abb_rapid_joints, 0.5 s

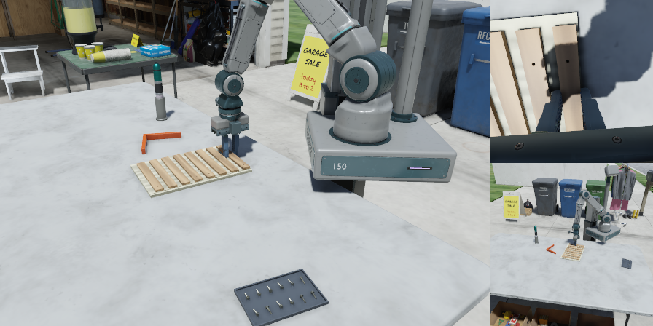R joints 129 41 24 128 -50 20 -94, -55 -368 22, 0 0 -100, -54 84 0, 22. Torso joints 510. Base. Camera 1093 -253 556, -89 -5 -44, -6 100 0
MoveAbsJ [128.5,41.0,24.1,128.0,-49.9,20.5,-94.3], vmax, fine, tool0;
g_MoveTo 22.3;
Set_torso [509.6];
Set_base [0.0,0.0,0.0];

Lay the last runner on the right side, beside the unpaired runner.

MoveAbsJ [128.4,40.9,24.0,128.1,-49.9,20.4,-94.1], vmax, fine, tool0;
g_MoveTo 37.3;
Set_base [0.2,0.0,0.0];
